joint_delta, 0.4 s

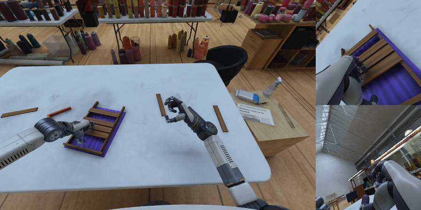R joints 3 15 -13 94 133 -49 -50, 489 -45 225, 0 100 0, 77 0 64, 26, tips 16 19 106, 17 75 107, 6 44 74, -10 40 66, -21 39 60. L joints 21 68 -48 105 49 -41 24, 481 349 46, -7 1 -100, -96 28 7, 40, tips 15 -9 115, 15 -84 116, 6 -43 74, -10 -40 66, -21 -39 60. Torso joints 736. Base. Head -3 49. Camera 127 -4 684, 65 -3 -76, -5 -100 0

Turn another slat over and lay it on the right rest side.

R500500500500500500500499t500500500i500500500m500500500r500500500l500500500 L504500501500504496497501t500500500i500501500m500500500r500500500l500499500 B500500500
